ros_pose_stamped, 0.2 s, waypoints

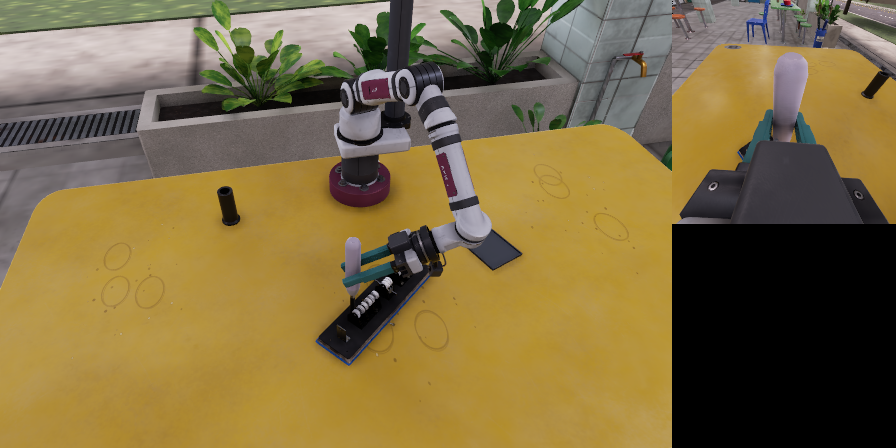R 444 -119 156, -10 -91 -41, -99 11 -1, 29. Camera 1053 -237 860, -73 11 -68, 18 98 -2
pose: {position: {x: 0.4439, y: -0.1190, z: 0.1559}, orientation: {x: 0.556, y: -0.629, z: 0.366, w: 0.401}}
gripper: {position: 0.0294}

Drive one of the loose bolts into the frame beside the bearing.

pose: {position: {x: 0.4426, y: -0.1208, z: 0.1839}, orientation: {x: 0.560, y: -0.627, z: 0.361, w: 0.404}}
gripper: {position: 0.0000}
